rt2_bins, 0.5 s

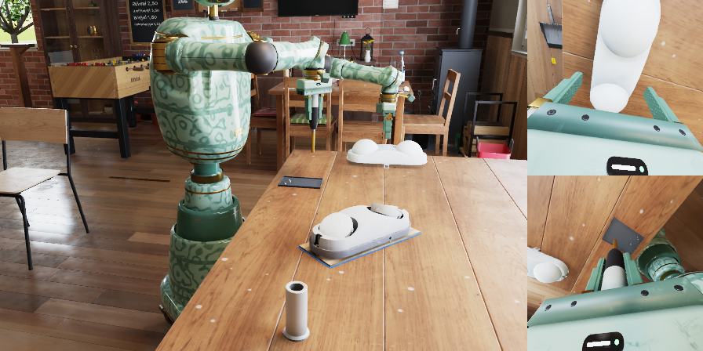R 420 43 246, 0 0 -100, -52 -85 0, 30. L 587 395 127, 0 0 -100, 29 -96 0, 110. Base. Camera 974 -1349 542, -45 83 -32, 88 47 -2

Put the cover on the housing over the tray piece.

0 128 128 128 128 128 128 255 128 128 128 128 128 128 1 128 137 125
